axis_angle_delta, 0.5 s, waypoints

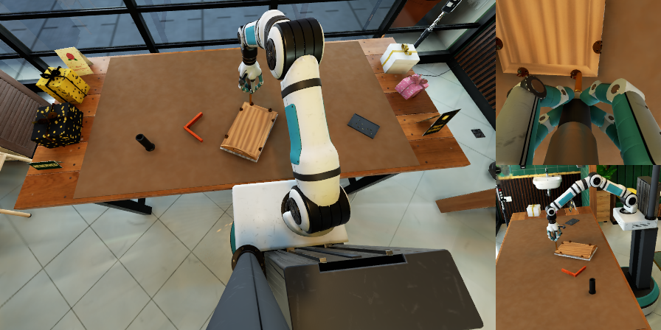R 704 100 134, -3 -4 -100, 99 16 -4, 20, tips 0 -22 144, 17 -7 141, 10 12 141, -11 13 142, -19 -7 143. Base. Camera 0 182 836, 38 -4 -93, -10 -100 0

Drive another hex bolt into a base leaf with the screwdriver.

position: -0.1 0.1 -0.8; gripper: 0.5; thumb: -0.1 1.9 -1.1; index: -2.2 0.5 -1.4; middle: -1.2 -1.6 -1.4; ring: 1.2 -2.0 -1.6; little: 2.6 0.5 -1.8
base: 0.0 0.0 0.0
